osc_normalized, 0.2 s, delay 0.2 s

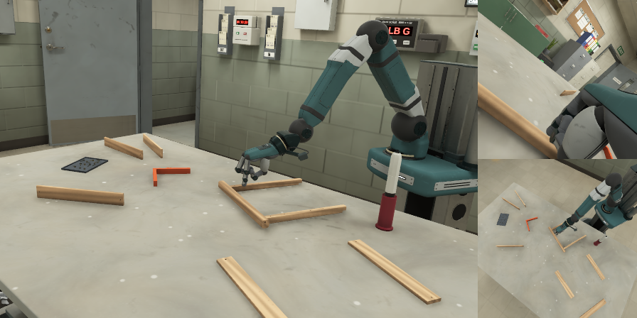R 648 -1 65, 36 -1 -93, 93 -2 36, 0, tips 21 44 80, 18 47 124, 6 43 75. Base. Camera 1109 1094 501, -35 -89 -29, -93 35 6

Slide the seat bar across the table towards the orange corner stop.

[0.001, 0.000, -0.084, 0.000, 0.000, 0.000, 1.00, 0.000, 0.000, 0.000, 0.000, 0.000, 0.000, 0.000, 0.000, 0.000, 0.000, 0.000, 0.000]
